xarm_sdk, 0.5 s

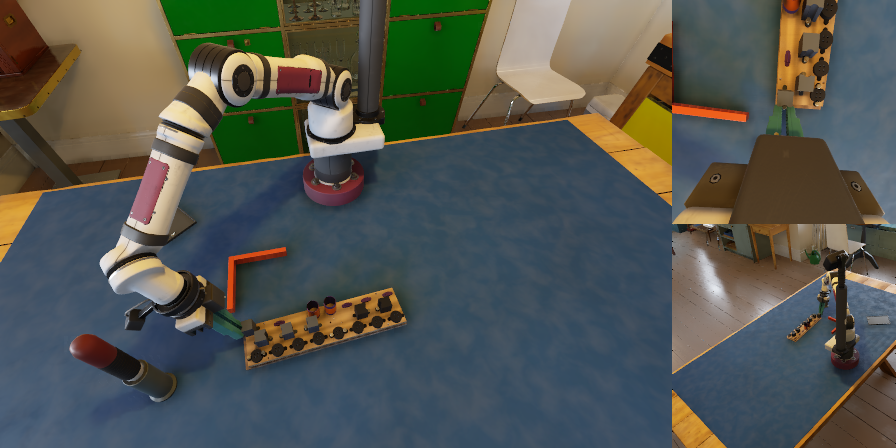R 396 -257 40, 3 29 -96, 100 7 5, 6. Camera 654 -95 614, -63 9 -77, 18 98 -3
arm.set_servo_cartesian([395.8, -256.9, 40.3, 177.2, -16.4, 94.8])
arm.set_gripper_position(64)

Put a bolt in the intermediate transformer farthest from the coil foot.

arm.set_servo_cartesian([394.3, -256.8, 40.9, 177.3, -16.5, 94.8])
arm.set_gripper_position(0)
